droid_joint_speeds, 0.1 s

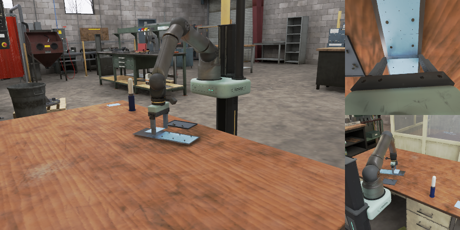R joints -19 61 7 77 -9 43 -81, 607 247 796, -1 -1 -100, 93 36 -1, 89. Torso joints 557. Base. Camera 1337 1317 1209, -58 -77 -26, -79 61 -3

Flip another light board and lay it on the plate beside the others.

[0.00, 0.06, 0.00, -0.04, -0.01, -0.02, 0.00, 0.22, 0.000, 0.000, 0.000, 0.00]
